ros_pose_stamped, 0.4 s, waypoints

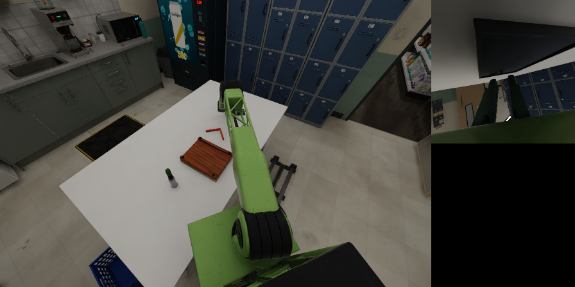R 1071 -455 23, 14 -85 -51, 99 16 -1, 21. Base. Head -19 50. Camera 13 169 964, 61 -21 -77, -33 -94 0
pose: {position: {x: 1.0706, y: -0.4547, z: 0.0230}, orientation: {x: 0.562, y: 0.664, z: -0.321, w: 0.374}}
gripper: {position: 0.0211}
base: {forward: 0.0000, left: 0.0000, turn_left: 0.000}
head: {pan: -0.335, tilt: 0.872}

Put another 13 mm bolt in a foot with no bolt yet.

pose: {position: {x: 1.0718, y: -0.4572, z: 0.0150}, orientation: {x: 0.574, y: 0.654, z: -0.327, w: 0.368}}
gripper: {position: 0.0151}
base: {forward: 0.0002, left: -0.0004, turn_left: -0.001}
head: {pan: -0.333, tilt: 0.872}
